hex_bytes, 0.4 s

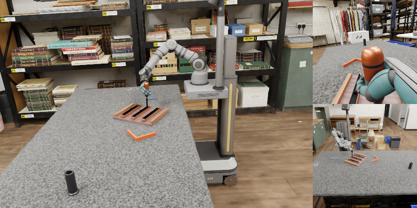R -84 601 1747, 54 62 -57, -67 -8 -74, 0, tips 13 30 102, 17 38 103, 4 37 101. Base. Camera 743, -2 36 93, 100 6 0

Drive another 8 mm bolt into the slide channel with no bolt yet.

800800800800800800FFF800800800800800800800800800800800800
